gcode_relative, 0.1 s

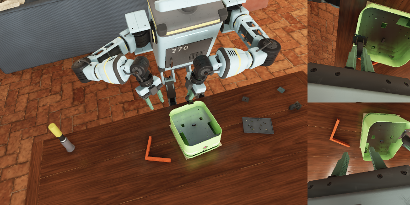R 407 -261 1026, 25 17 -95, -40 91 6, 51. L 385 -89 988, -11 -24 -96, 98 10 -14, 12. Base. Camera 1095 -323 1862, -64 5 -77, 23 97 -13

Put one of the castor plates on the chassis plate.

T1 G91 G1 X0.9 Y-1.8 Z1.9 A-1.0 B0.1 C-0.8 S51.0
T2 G91 G1 X0.2 Y1.8 Z-0.5 A0.4 B-2.0 C-6.8 S0.0
